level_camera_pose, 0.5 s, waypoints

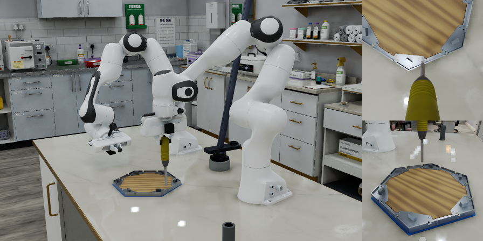R -307 601 1951, 62 25 -74, -77 0 -64, 2. L -77 485 1678, -1 100 2, 84 0 55, 34. Camera 707, 0 23 97, 100 2 0
R423650738562525426423500436002 L481621670499600502584500555034

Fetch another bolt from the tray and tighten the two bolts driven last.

R424650738562526426423500436000 L480618670499600502584500555027
